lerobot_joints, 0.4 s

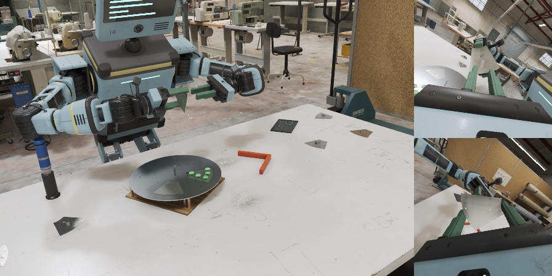R joints 112 42 -78 100 -17 33 57, 532 -3 291, 0 100 0, 71 0 71, 78. L joints 103 48 -66 102 -24 41 -52, 528 61 289, 1 -100 0, -94 -1 35, 24. Torso joints 329. Base. Camera 1600 -548 645, -79 47 -39, 53 84 -6
{"right_j1.pos": 112.0, "right_j2.pos": 41.9, "right_j3.pos": -77.9, "right_j4.pos": 100.4, "right_j5.pos": -16.5, "right_j6.pos": 33.0, "right_j7.pos": 56.7, "right_grip.pos": 71, "left_j1.pos": 103.4, "left_j2.pos": 48.3, "left_j3.pos": -66.4, "left_j4.pos": 102.0, "left_j5.pos": -24.1, "left_j6.pos": 40.8, "left_j7.pos": -51.5, "left_grip.pos": 21, "t1.pos": 329.3, "forward.pos": 0.0, "left.pos": 0.0, "turn_left.pos": 0.0}

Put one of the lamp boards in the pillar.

{"right_j1.pos": 112.0, "right_j2.pos": 41.9, "right_j3.pos": -77.9, "right_j4.pos": 100.4, "right_j5.pos": -16.5, "right_j6.pos": 33.1, "right_j7.pos": 56.7, "right_grip.pos": 60, "left_j1.pos": 103.0, "left_j2.pos": 46.4, "left_j3.pos": -66.6, "left_j4.pos": 101.8, "left_j5.pos": -24.6, "left_j6.pos": 39.1, "left_j7.pos": -51.6, "left_grip.pos": 19, "t1.pos": 329.3, "forward.pos": 0.0, "left.pos": 0.0, "turn_left.pos": 0.0}
